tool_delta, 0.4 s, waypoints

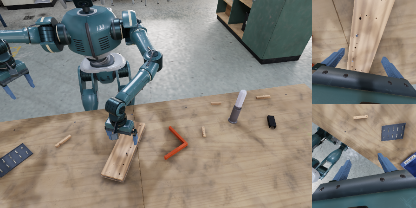R -595 558 661, 0 100 -1, -51 -1 -86, 80. L -164 743 529, 0 100 0, -96 0 27, 110. Base. Camera 819, -1 70 71, 100 2 0

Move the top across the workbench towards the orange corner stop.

R500500500500500500500 L502496554 B500500500
